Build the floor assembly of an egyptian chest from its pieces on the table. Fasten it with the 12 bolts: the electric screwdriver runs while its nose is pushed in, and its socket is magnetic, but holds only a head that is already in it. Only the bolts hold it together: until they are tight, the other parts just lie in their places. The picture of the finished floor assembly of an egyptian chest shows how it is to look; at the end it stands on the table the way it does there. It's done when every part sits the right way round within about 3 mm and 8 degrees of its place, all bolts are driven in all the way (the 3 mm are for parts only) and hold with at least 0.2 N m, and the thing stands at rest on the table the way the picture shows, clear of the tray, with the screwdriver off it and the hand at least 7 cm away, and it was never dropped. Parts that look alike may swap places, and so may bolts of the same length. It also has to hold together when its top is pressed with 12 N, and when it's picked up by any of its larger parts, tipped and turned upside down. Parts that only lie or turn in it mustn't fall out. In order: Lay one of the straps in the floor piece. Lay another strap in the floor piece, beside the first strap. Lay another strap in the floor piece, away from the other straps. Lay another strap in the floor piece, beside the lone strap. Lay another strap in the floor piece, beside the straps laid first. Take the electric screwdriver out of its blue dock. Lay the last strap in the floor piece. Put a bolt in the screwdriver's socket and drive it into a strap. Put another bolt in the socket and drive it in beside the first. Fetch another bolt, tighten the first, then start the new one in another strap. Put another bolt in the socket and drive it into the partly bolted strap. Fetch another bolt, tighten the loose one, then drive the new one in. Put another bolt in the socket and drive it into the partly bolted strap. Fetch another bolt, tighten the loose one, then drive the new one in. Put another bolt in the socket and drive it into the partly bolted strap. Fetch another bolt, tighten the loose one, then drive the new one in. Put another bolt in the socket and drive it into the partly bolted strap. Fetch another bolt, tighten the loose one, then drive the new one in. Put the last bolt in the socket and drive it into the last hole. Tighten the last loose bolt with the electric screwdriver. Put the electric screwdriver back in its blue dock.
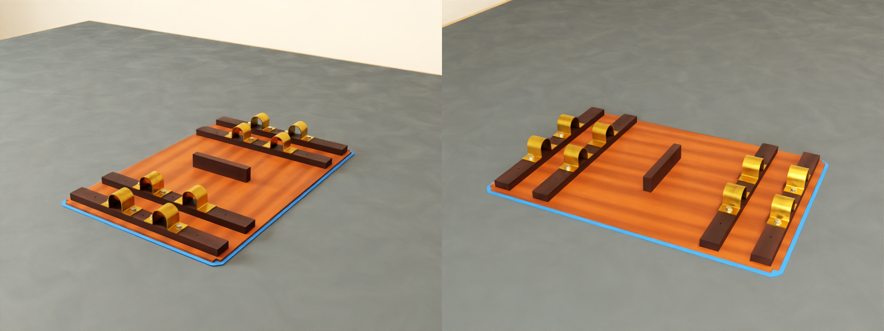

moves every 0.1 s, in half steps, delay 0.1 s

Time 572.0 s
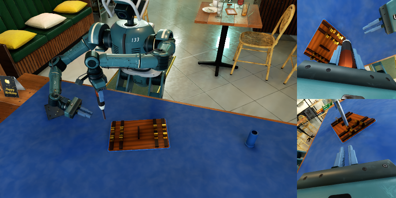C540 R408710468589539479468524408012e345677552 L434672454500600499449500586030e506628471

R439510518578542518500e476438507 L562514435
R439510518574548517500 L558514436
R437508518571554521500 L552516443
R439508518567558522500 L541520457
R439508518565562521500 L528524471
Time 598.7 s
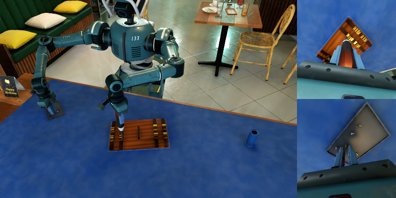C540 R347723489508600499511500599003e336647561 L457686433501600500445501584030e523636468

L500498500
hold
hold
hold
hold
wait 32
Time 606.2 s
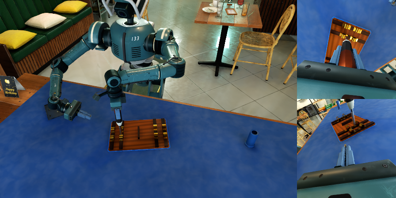C540 R412712465593531478477501403002e350682549 L454686440500600500486500599030e524636468

R532492492
R519494496
R509498498
hold
hold
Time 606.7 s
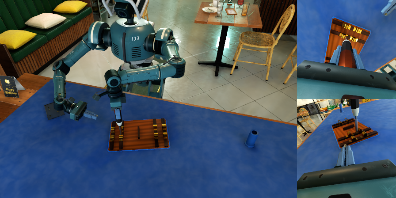C540 R418711464593530478478497403002e352682548 L454686440500600499486500599030e524636468

hold
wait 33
L502502500
L502504500
L500504500
L500502500
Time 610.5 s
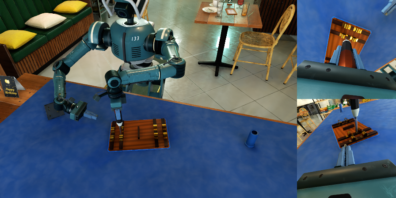C540 R418711464593530478478497403002e352682548 L454687440500600500486500599030e524637468

L500502500
L500504500
L500504500
L500506500
R500500500 L500510500
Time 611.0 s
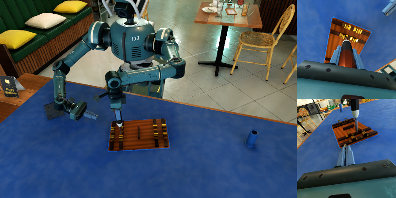C540 R418711464593530478478497403002e352682548 L454687440500600499486501599030e524637468

L500512500
hold
L500510500
hold
hold
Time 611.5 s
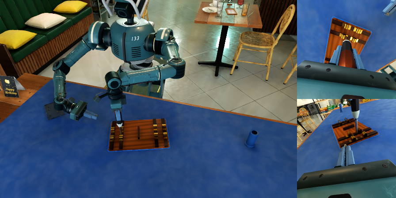C540 R418711464593530478478497403002e352682548 L454688440500600499486501599030e524637468

hold
hold
L500510500
hold
hold
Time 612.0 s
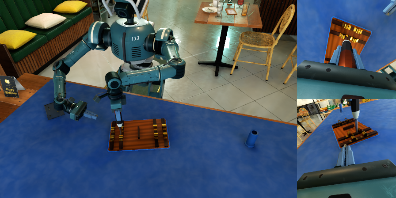C540 R418711464593530478478497403002e352682548 L454688440500600499486501599030e524638468

hold
hold
hold
hold
hold
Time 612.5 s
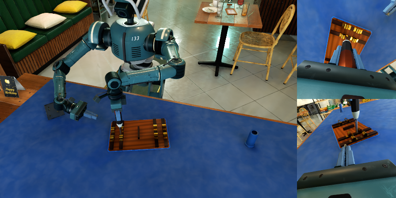C540 R418711464593530478478497403002e352682548 L454688440500600499485501599030e524638468

hold
hold
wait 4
L502506500500496500500
L502502500500492500500
L502500500
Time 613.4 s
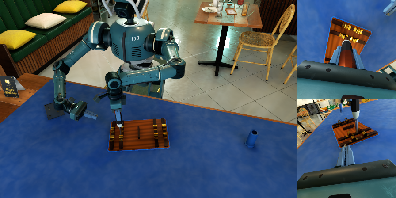C540 R418711464593530478478497403002e352682548 L454688440500600499484501599030e524637468

L502498500
L502494500
L502490502
L509488504
L515490505
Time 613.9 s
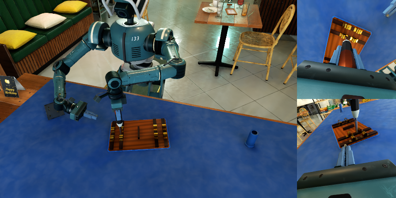C540 R418711464593530478478497403002e352682548 L454687440500600499483501598030e525637468

L511496504
hold
L500496500
hold
hold
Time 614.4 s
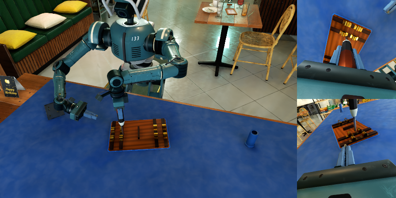C540 R418711464593530478478497403002e352682548 L457686441500600499483501598030e527637469

hold
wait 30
L500494500
L500488500
L497476504
L493466507
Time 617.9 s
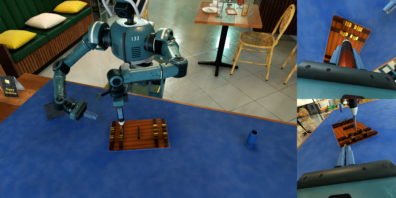C540 R418711464593530478478497403002e352682548 L457685441500600499483501598030e526636469

L477462514500502500500
L462460525500504500500
L443462537500508500500
L429468547500510500500
L420470551500510500500
